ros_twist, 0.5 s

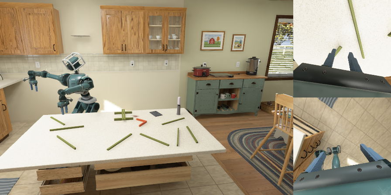R 436 -309 1011, 0 -1 -100, 1 -100 1, 110. L 504 459 903, -1 0 -100, 95 32 -1, 40. Base. Camera 1405 2114 1568, -78 -56 -29, -59 81 0

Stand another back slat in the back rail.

right_twist: {linear: {x: 0.000, y: 0.000, z: 0.000}, angular: {x: 0.00, y: 0.00, z: 0.00}}
right_gripper: {position: 0.110}
left_twist: {linear: {x: 0.072, y: 0.134, z: -0.140}, angular: {x: 0.00, y: 0.00, z: 1.04}}
left_gripper: {position: 0.040}
cmd_vel: {linear: {x: 0.000, y: 0.000}, angular: {z: 0.000}}
